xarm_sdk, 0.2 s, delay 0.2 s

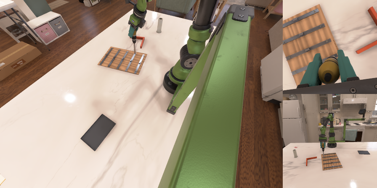R 380 -110 164, 41 -1 -91, -3 -100 0, 33. Camera 12 442 530, 24 -44 -87, -88 -48 0
arm.set_servo_cartesian([379.9, -109.8, 164.4, -179.9, -24.1, -1.8])
arm.set_gripper_position(298)

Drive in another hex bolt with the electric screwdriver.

arm.set_servo_cartesian([382.1, -110.7, 165.2, -180.1, -24.1, -1.7])
arm.set_gripper_position(203)
